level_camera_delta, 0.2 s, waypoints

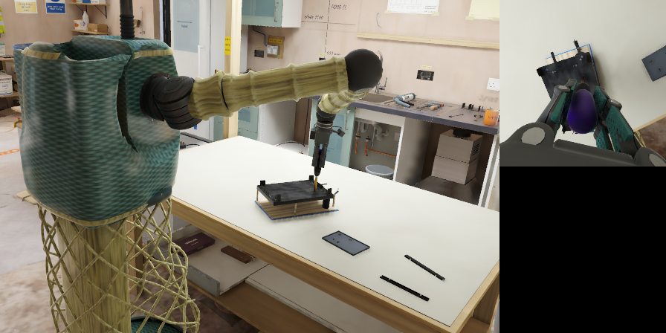R 304 571 1696, -2 99 14, -21 13 -97, 32. Base. Camera 800, 1 34 94, 100 -4 0

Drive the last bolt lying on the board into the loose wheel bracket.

R498501523484500498468
